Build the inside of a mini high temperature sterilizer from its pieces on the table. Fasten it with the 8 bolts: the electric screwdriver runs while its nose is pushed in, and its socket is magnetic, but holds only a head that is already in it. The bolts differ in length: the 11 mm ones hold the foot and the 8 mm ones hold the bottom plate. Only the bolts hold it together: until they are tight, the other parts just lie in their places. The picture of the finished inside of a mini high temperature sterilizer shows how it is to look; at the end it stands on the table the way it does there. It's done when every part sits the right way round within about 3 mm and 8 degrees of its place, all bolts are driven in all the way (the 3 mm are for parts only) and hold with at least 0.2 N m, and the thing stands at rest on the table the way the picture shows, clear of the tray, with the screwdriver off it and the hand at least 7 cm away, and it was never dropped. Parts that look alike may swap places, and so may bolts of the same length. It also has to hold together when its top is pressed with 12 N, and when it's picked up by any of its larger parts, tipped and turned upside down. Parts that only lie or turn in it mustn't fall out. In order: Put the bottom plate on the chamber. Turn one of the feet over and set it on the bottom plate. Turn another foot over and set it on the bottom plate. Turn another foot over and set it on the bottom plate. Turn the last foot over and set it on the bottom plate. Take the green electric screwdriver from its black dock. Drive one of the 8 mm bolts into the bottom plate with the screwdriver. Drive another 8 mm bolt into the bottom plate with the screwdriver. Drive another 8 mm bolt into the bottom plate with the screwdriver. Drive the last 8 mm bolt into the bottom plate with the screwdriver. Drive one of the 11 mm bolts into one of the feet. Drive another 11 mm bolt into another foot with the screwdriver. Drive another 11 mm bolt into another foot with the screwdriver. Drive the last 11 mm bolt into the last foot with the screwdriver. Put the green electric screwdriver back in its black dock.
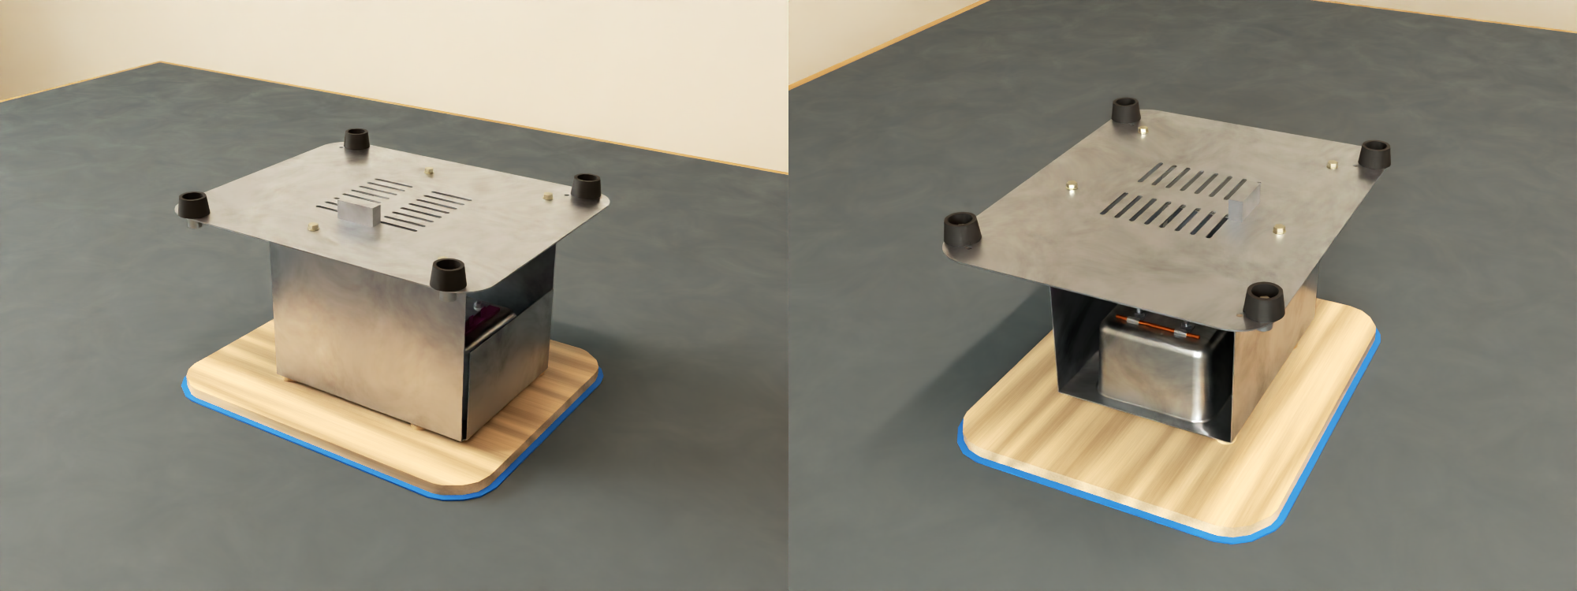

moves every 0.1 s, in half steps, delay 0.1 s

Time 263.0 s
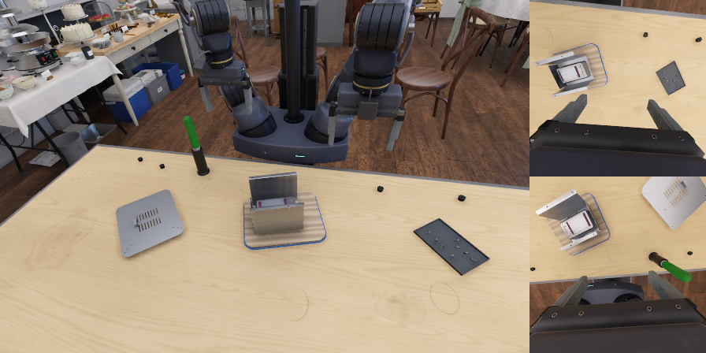C541 R467591423500600500403500525110e439529496 L544591373500600501597501474110e577532445

R501498502 L501498502
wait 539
R499500502
R495502495500498500500
R487506485500496500460
R474514468500494500460
R462524452500492500460
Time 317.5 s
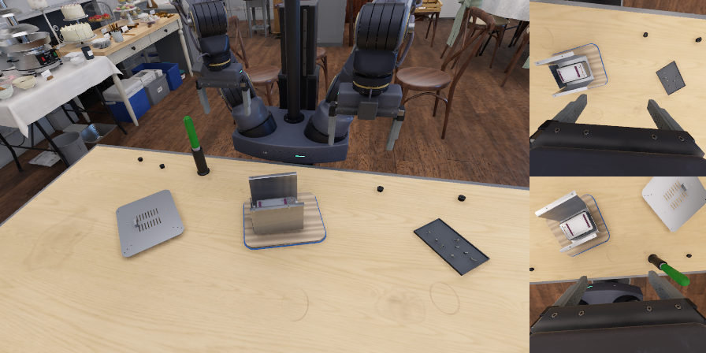C541 R464593420500600500403500523110e439529493 L544591373500600500597501474110e577532445

R450532441500488500500
R443534435498486501500
R438538440498486501460
R436542449498486501460
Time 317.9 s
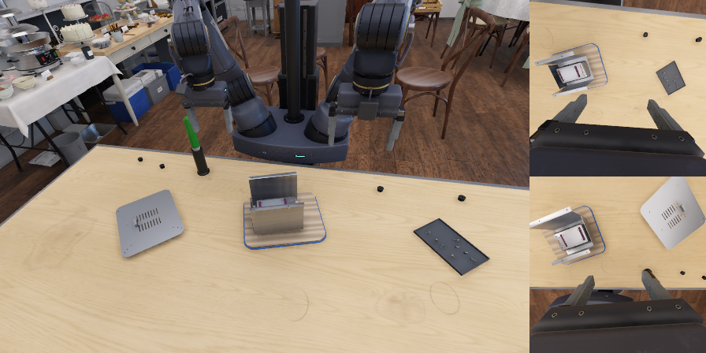C541 R453600407500600500401500514071e438531483 L544591373500600500597501474110e577532445

R433546469498484501460
R430548488498482501473
R430550509498480501500
R428554518500480500500
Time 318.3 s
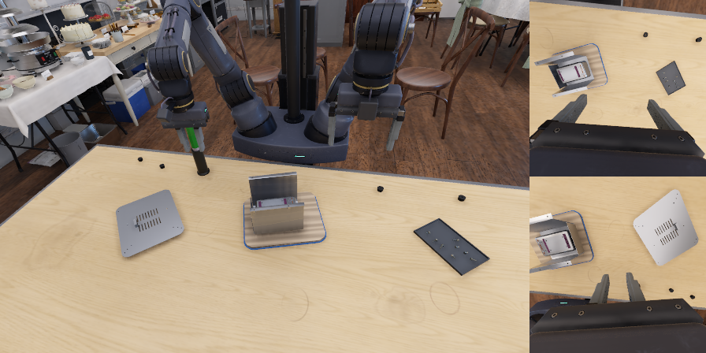C541 R439610403500600500400500501030e435533479 L544591373500600501597501474110e577532445

R427554512500480500500
R427554499500478500500
R423556484498478501500
R424554473498480501500
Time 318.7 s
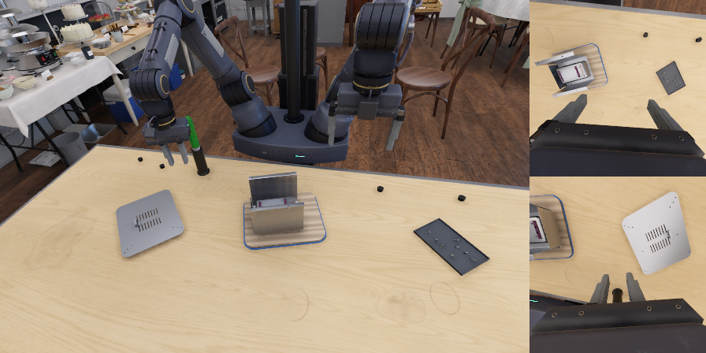C541 R424622403500600500401500486030e430536476 L544591373500600501597501474110e577532445

R423554467501480502500
R421554464501480502500
R421552464498480501500
R427550468498480501500
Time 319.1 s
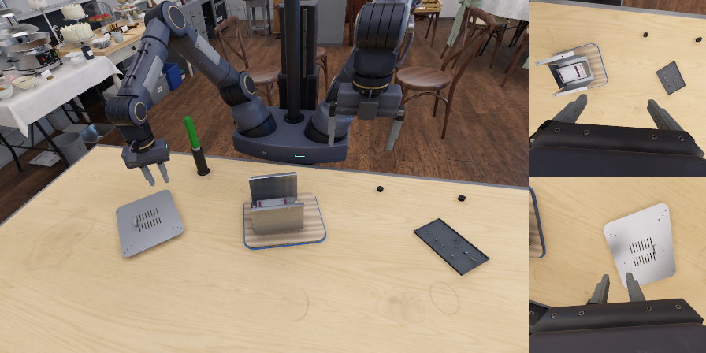C541 R407634395500600500404500471030e424544466 L544591373500600500597501474110e577532445

R427550468498480501500
R426552465498480501500
R431548467498482501500
R441542473501484502500
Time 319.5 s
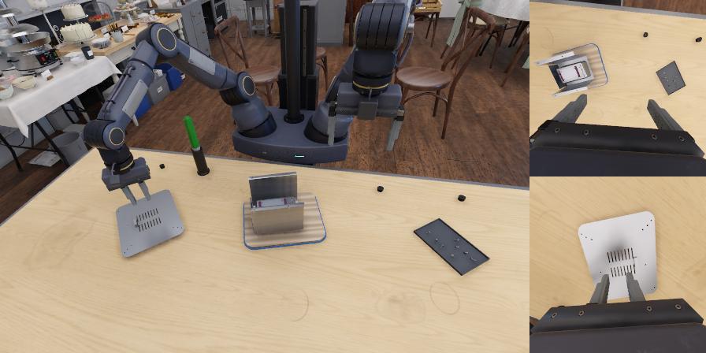C541 R392645388501600500409500458030e416556457 L544591373500600500597501474110e577532445

R457530481501488502500
R474518489498492501500
R486506495
hold
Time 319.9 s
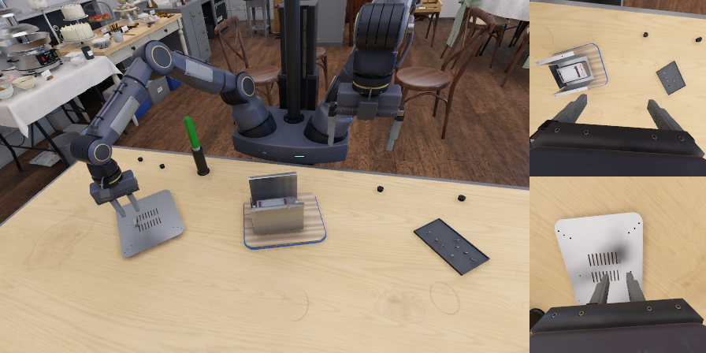C541 R385649385500600500412500452030e413562453 L544591373500600500597501474110e577532445

hold
hold
hold
R501498502
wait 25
R501502502
R501510502
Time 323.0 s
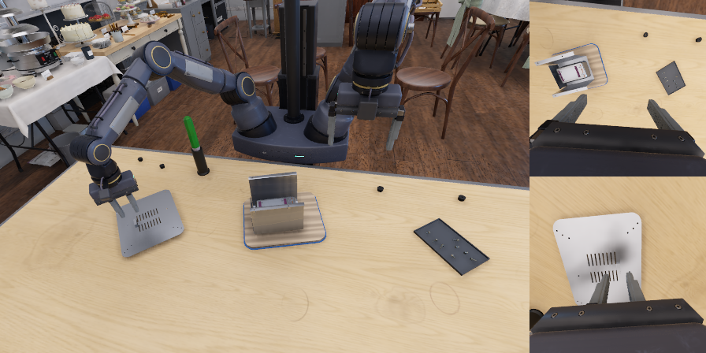C541 R385649385500600500412500452030e413562453 L544591373500600501597501474110e577532445

R501520502
R501532502
R500540500
R500536500
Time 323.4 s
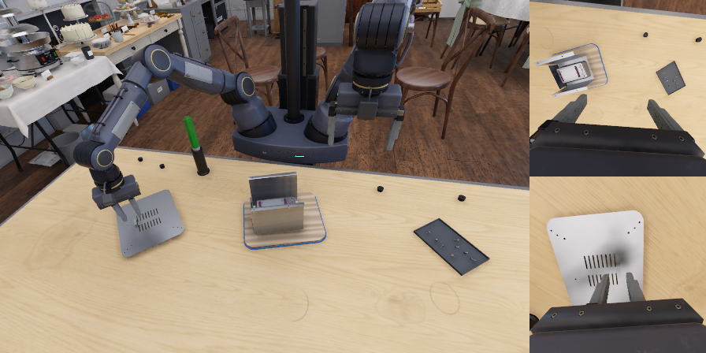C541 R385656385500600500412500452030e412565451 L544591373500600501597501474110e577532445

R501528502
R501520502501500502500
R501516502
R502510499
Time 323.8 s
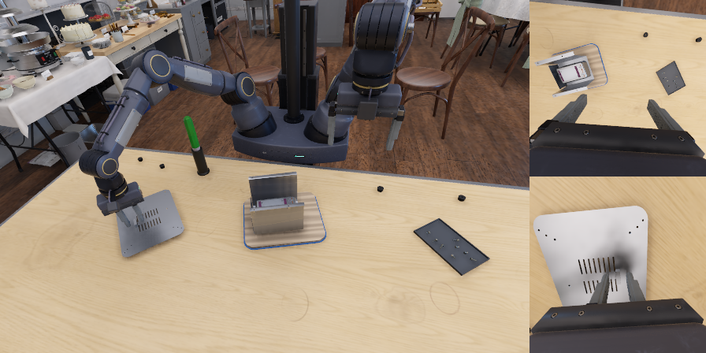C541 R385661385500600500412500452030e412567450 L544591373500600501597501474110e577532445

R500506500
hold
R501500502
R501498502500500500470
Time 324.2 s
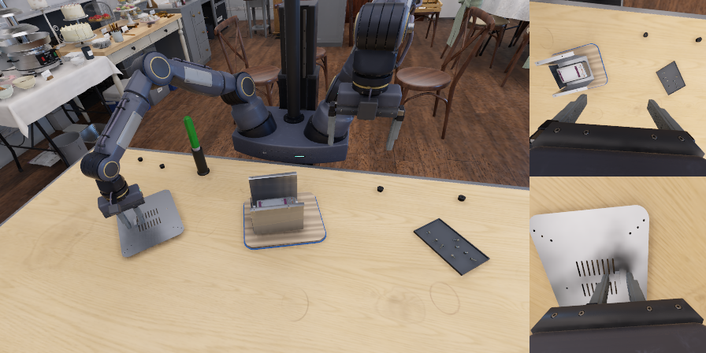C541 R385662385500600500412500452030e412568450 L544591373500600501597501474110e577532445

hold
R502498501
hold
hold
R501498502
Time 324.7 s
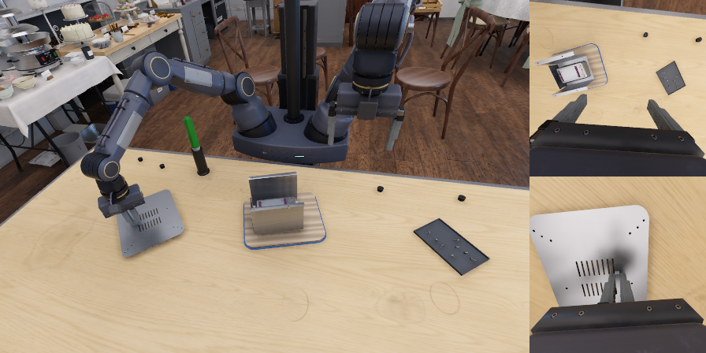C541 R385662385500600500412500452007e412568450 L544591373500600501597501474110e577532445

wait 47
R501496502 L502500501
R501490502 L507504496
R501480502 L516512489
R502466499 L528522482
R504452499 L542534480
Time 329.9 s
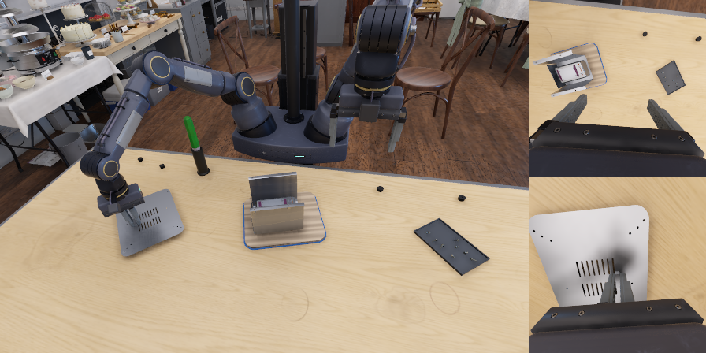C541 R385660385499600500412499452007e412566450 L546593371500600501597501474110e577533444

R508438500499502498500 L556546486
R515430500499506498500 L565552496
R521420500500508500500 L572556505
R528414503502510499500 L572556505
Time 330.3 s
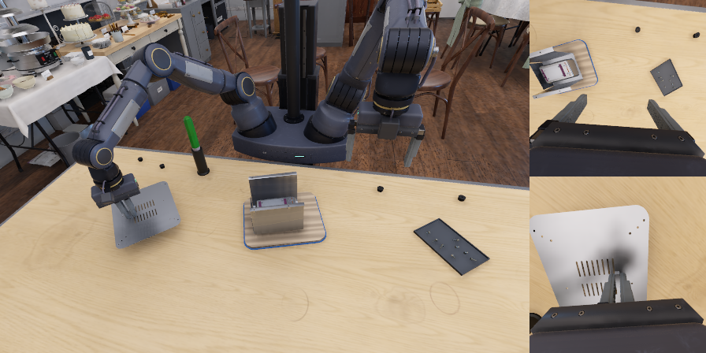C541 R387648385500600500411500455007e415560453 L558603369499600501597501474110e581534444

R530410504502512499500 L566550500
R531408506500514500500 L557544497
R535410505500514500500 L540530495
R541418505499516498500 L524518497
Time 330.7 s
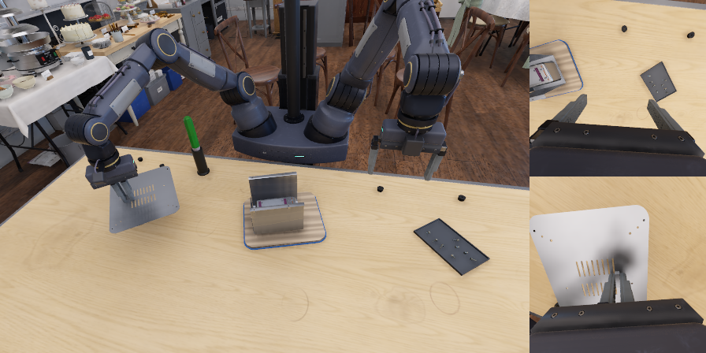C541 R392630385499600500407499463007e420552457 L570613368499600501597501475110e583535443

R554438506499522498500 L512506499
R564460507500528500500
R577484508502532499500 L501498502
R583500508501536498500
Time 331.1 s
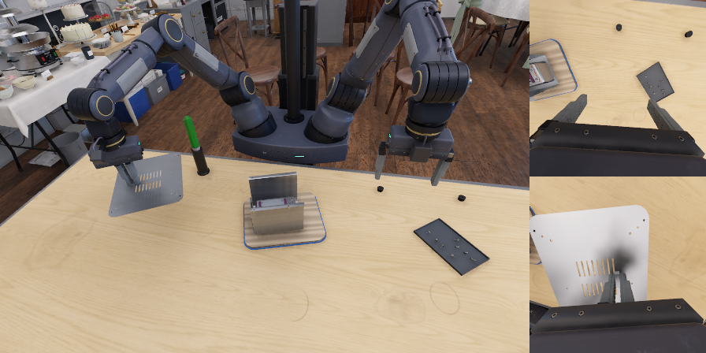C541 R404619386499600500402499479007e426546461 L573615368499600501597501475110e583535443

R586508510499536498500
R586506510500536500500
R588500511502538499500
R594494509501540498500
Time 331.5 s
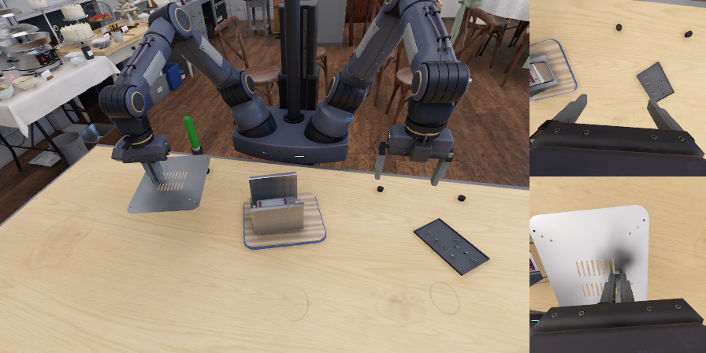C541 R424621388499600500400499510007e433541463 L572615368500600500597501475110e583535443

R590492510499538498500
R590496510499538498500
R590500510500538500500
R589502508500538500500
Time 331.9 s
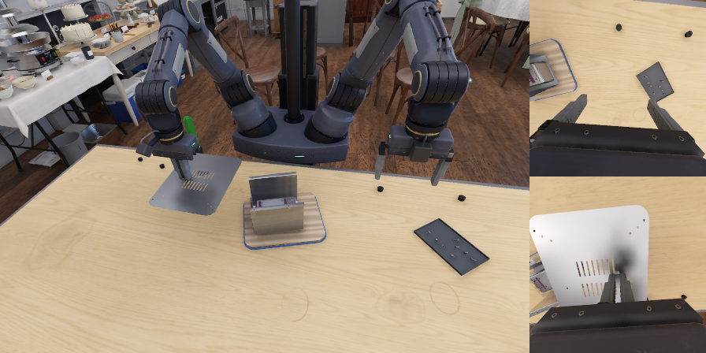C541 R440621389500600500406500534007e440538464 L572615368500600500597501475110e583535443

R586504509499538498500
R586504511499538498500
R588506509499538498500
R588506509499536498500
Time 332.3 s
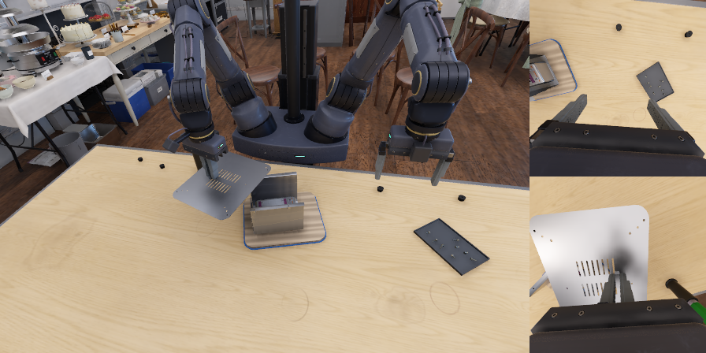C541 R459622391499600500419499558007e448536463 L572615368499600500597501475110e583535443

R588506509500536500500
R588504511500536500500
R588502509499538498500
R584502510499538498500
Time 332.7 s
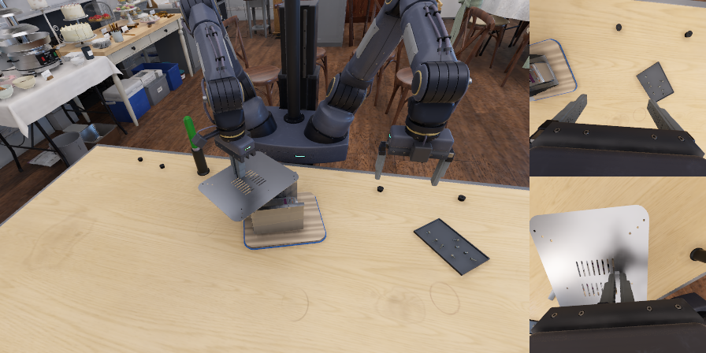C541 R477624392499600501437499578007e457536461 L573615368499600500597501475110e583535443

R580502511499538498500
R578502512498540499500
R562502508498542501500
R549504505500544500500
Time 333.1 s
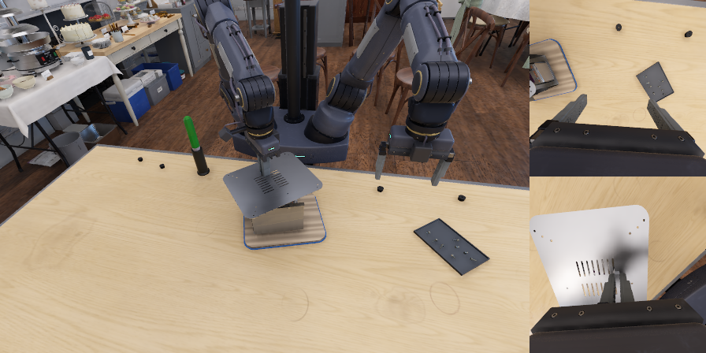C541 R493625394500600500462500592007e466536460 L573615368499600500597501475110e583535443

R528504505499540498500
R516504504499534498500
R505502503498522499500
R501500502498512501500
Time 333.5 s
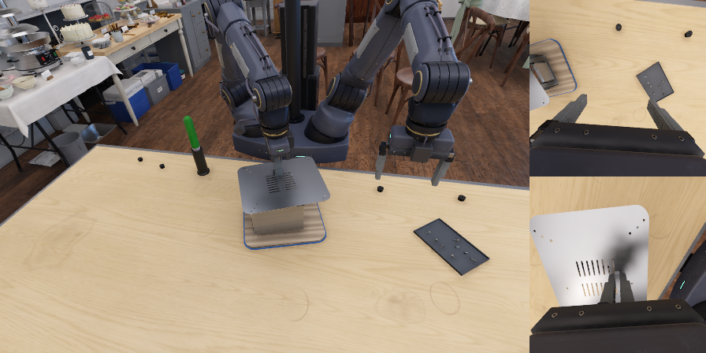C541 R499626394500600501488499599007e470536460 L573615368499600500597501475110e583535443

R499498502498506501500
R499496502500502500500
hold
hold
